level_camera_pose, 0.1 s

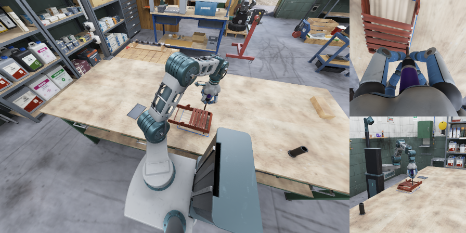R 228 597 571, -1 100 2, 79 0 61, 21, tips 0 -20 155, 19 0 156, 0 20 155, -19 0 154. Base. Head -75 54. Camera 775, 0 81 59, 100 0 0
R557649393499600502579500561021t500500500i500500500m500500500r500500500 B500500500 E500500

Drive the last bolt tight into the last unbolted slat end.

R557646393499600502579500561006t501523486i461497470m503462472r534497476
